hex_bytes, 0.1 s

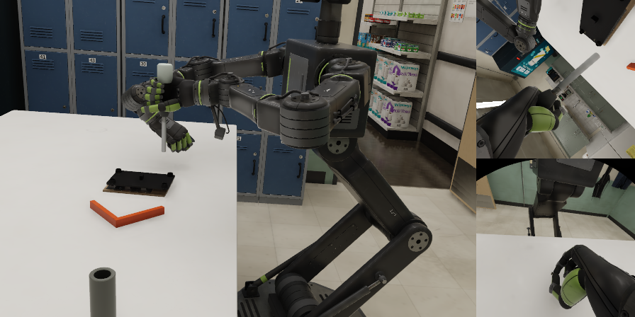R -153 459 1425, 18 91 37, 90 -1 -43, 0, tips 18 41 106, 19 54 107, 7 44 64, -10 42 58, -22 41 52. L -220 238 1091, -85 5 -53, 52 -14 -84, 0, tips 35 -65 102, 20 -38 68, 5 -37 68, -9 -32 65, -22 -30 63. Base. Camera 507, 2 31 95, 100 -7 0

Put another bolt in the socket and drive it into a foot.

80C7F37DB7A586F8AAFFF800800800800800800800800800800800800800800800800800800800800800FFF800800800800800800800800800800800800800800800800800800
